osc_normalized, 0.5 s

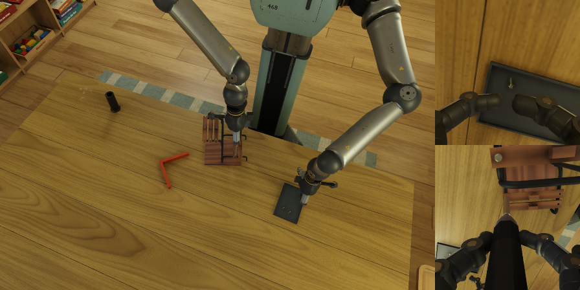R 493 -43 209, -2 6 -100, -94 -35 0, 22, tips 0 -22 144, 23 77 145, 0 18 145, -23 78 145. L 537 259 36, -7 -1 -100, 99 15 -8, 9, tips 0 14 129, 23 -103 129, 0 -13 131, -23 -96 135. Base. Camera 1106 123 1143, -50 -20 -85, -37 93 0

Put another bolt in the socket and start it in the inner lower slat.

[-0.003, 0.003, -0.027, 0.000, 0.000, 0.000, 0.90, 0.000, 0.000, 0.000, 0.000, 0.000, 0.000, 0.000, 0.006, 0.000, 0.000, 0.000, 0.000, 0.000, 0.000, 0.000, 0.000, 0.000, 0.000, 0.86, 0.000, 0.000, 0.000, 0.000, 0.000, 0.000, 0.000, 0.000, 0.000, 0.000, 0.000, 0.000, 0.000, 0.000, 0.000]
